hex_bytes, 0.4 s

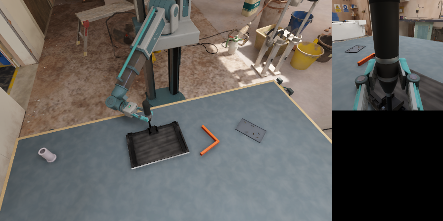R -117 764 555, 89 -6 -45, -45 -1 -89, 34. Base. Camera 909, -2 79 61, 100 3 0

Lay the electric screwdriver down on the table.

83F80680F881808805FFF800800800
